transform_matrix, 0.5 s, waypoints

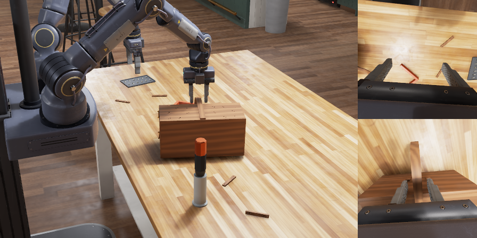R 559 -63 919, 0 0 -100, 96 -28 1, 42. L 391 230 973, 1 0 -100, 0 100 0, 110. Base. Camera -86 -1660 1673, 30 85 -44, 94 -34 -1
right matrix: 0.281 0.960 0.004 0.559 0.960 -0.281 -0.005 -0.063 -0.004 0.005 -1.000 0.919; gripper: 0.042
left matrix: -1.000 -0.002 0.007 0.391 -0.002 1.000 -0.001 0.230 -0.007 -0.001 -1.000 0.973; gripper: 0.110
base: 0.000 0.000 0.000

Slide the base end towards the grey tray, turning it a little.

right matrix: 0.281 0.960 0.009 0.558 0.960 -0.281 0.000 -0.063 0.003 0.009 -1.000 0.917; gripper: 0.002
left matrix: -1.000 -0.003 0.006 0.391 -0.003 1.000 -0.003 0.230 -0.006 -0.003 -1.000 0.973
